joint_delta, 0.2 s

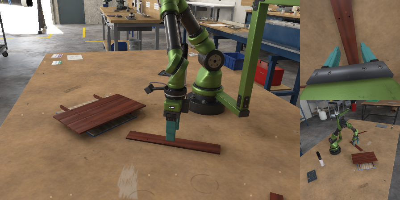R joints 5 35 61 124 -58 54 -81, 231 242 44, 0 0 -100, -48 -88 0, 63. Camera 472 911 459, -22 -89 -40, -97 23 2

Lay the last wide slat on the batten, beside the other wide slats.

R481516476503482481523493
